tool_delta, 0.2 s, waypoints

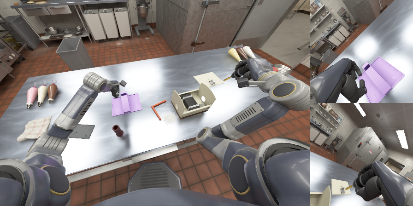R 387 304 393, 11 80 60, 14 -61 78, 27, tips 14 27 124, 24 69 125, 7 70 125, -10 43 56, -22 42 51. L -237 501 437, 1 100 0, 7 0 -100, 3, tips 18 -34 106, 18 -60 108, 6 -44 74, -10 -41 65, -21 -39 60. Base. Camera 673, 0 80 59, 100 0 0

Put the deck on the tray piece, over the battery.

R500500499500500500485t503530488i498486496m499484494r499500500l500500500 L500500500500500500499t500500500i500501500m500500500r500500500l500500500 B504460472
